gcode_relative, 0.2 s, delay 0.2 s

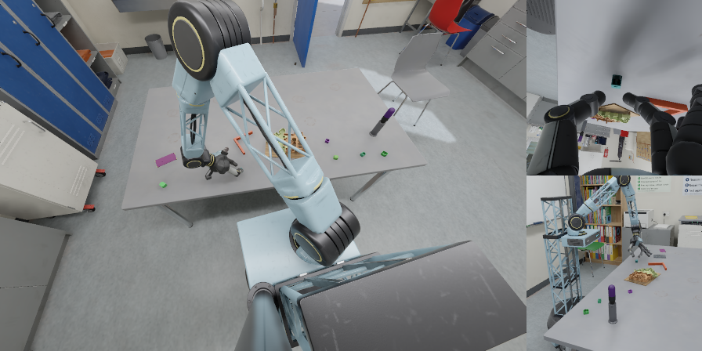R 523 191 64, 14 -59 -80, 92 37 -11, 29, tips 0 -27 176, 30 124 157, 0 25 178, -30 124 157. Base. Camera 4 186 878, 47 -13 -88, -26 -96 0

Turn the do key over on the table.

G91 G1 X-0.2 Y1.2 Z-1.2 A-0.1 B-1.5 C0.5 S29.0
